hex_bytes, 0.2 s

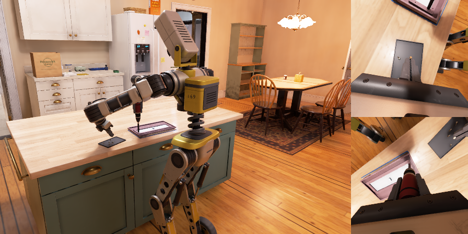R -243 447 1545, 1 100 0, -94 1 -35, 35. L -393 564 1412, 34 84 42, 77 1 -64, 2. Base. Camera 620, 1 30 95, 100 -2 0

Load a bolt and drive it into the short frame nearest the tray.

8007EE800800800800FFF800800800800800800FED800800800
